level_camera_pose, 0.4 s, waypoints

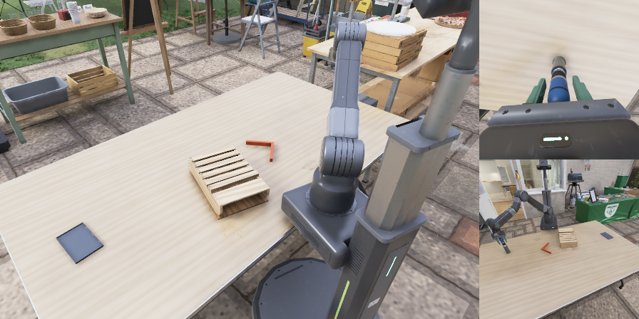R 499 735 1440, -2 100 0, 56 1 83, 53. Base. Camera 1645, 0 61 79, 100 0 0
R625684610498600500556501583053 B500500500

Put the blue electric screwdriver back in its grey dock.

R625682610499600500556501583064
